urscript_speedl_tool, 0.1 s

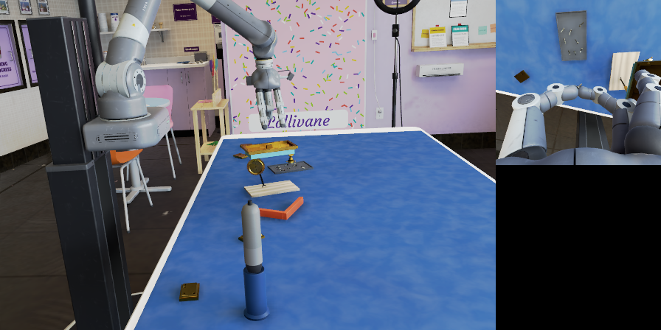R 51 302 1589, 1 100 3, 15 3 -99, 0, tips 0 -12 158, 30 105 171, 0 8 159, -30 108 170. Base. Camera 504, -2 28 96, 100 6 0

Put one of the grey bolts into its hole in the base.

speedl(in_tool([0.031, 0.220, -0.030, 0.20, 0.15, 0.09]), a=5)
rq_move(255)
set_thumb([0.000, 0.000, 0.000])
set_index([0.000, 0.000, 0.000])
set_middle([0.000, 0.000, 0.000])
set_ring([0.000, 0.000, 0.000])
set_base([0.000, 0.000, 0.00])
